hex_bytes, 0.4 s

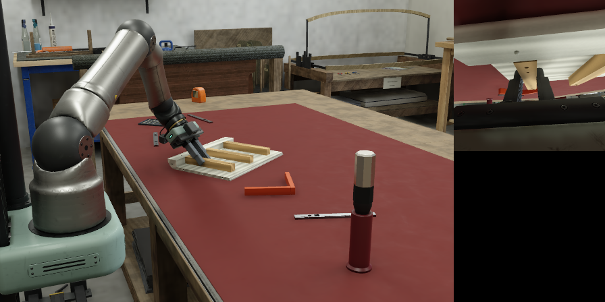R -79 466 1537, 59 70 -40, 57 -1 82, 20. Base. Camera 496, 0 28 96, 100 2 0

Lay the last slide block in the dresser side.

815800812800800800FFF800800800
